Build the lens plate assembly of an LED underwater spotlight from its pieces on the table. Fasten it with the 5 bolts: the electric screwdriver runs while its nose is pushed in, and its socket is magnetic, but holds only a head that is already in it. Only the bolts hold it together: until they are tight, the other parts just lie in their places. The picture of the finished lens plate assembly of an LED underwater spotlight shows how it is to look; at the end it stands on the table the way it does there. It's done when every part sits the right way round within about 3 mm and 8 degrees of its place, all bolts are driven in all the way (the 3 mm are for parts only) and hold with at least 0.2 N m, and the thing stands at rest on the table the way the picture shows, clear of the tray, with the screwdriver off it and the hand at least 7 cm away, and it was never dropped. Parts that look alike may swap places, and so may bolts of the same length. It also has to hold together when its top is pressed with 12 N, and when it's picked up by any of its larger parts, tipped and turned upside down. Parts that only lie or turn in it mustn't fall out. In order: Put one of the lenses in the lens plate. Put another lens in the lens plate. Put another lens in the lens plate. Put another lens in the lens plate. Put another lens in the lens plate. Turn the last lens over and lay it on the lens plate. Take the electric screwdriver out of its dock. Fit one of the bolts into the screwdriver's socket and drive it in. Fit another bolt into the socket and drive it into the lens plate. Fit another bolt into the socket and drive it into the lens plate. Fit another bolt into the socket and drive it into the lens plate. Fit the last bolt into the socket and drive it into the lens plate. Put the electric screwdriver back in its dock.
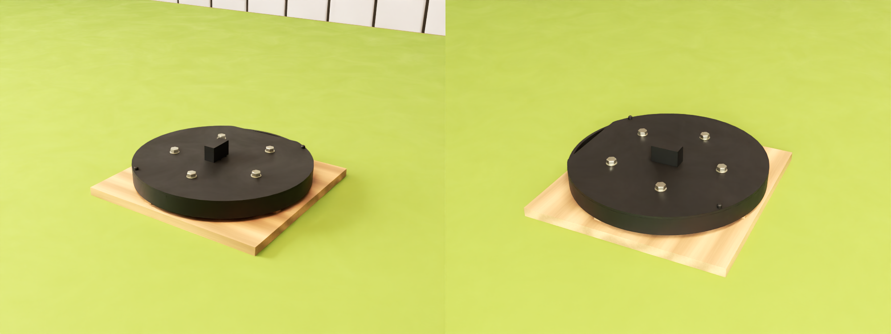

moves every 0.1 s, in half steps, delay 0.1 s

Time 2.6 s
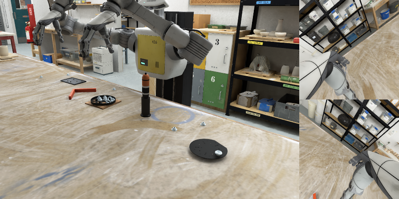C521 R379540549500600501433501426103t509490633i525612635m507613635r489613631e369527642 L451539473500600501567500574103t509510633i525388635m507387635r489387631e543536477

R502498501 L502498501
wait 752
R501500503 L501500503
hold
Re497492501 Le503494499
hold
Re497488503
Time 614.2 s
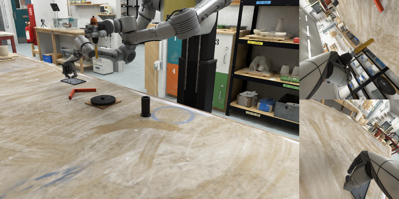C521 R376603612508600500405508532000t518539622i519563624m507547580r489543572e459574664 L431529521467509406594493466000t522436615i522459573m506460572r490464566e536515503

R482496549502536505500
R483496545504534506500
R487496542504532506500
R489496541502528505500
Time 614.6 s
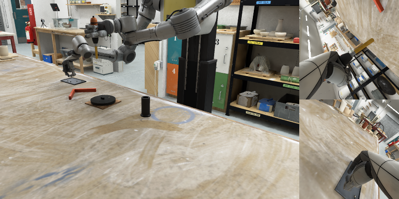C521 R372603622505600500416504555000t518539622i519563624m507547580r489543572e458574662 L431529521467509406594493466000t522436615i522459573m506460573r490463567e536515503

R491498537502526505500
R492498534503524503500
R495498528503520503500
R496500524503518503500
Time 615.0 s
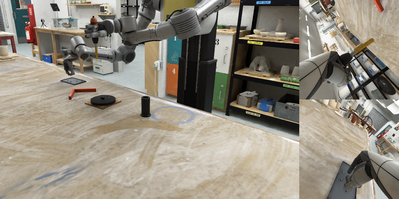C521 R369603630502600500428501569000t518539622i519563624m507547580r489543572e458574662 L431529521467509406594493466000t522436615i522459573m506460573r490463567e536515503

R500508520501514503500
R502518512e498498504
R502520505502502501500
R502516501
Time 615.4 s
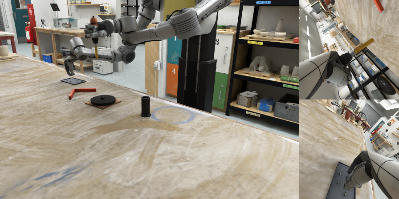C521 R368606633501600501434500575000t518539622i519563624m507547580r489543572e458574662 L431529521467509406594493466000t522436615i522459573m506460573r490463567e536515503

R503508499
hold
Li501492487
Lr500491493
hold
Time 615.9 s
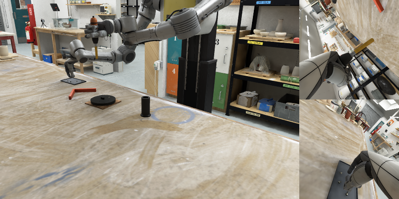C521 R368608633500600501434499575000t518539622i519563624m507547580r489543572e459574662 L431529521467509406594493466000t522436615i522459573m506460573r490463567e536515503

hold
hold
Lr499491493
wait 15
Lr498491493
hold
hold
Lr499491493
R500500500
R496502498
R489504495
R482508490499498502500
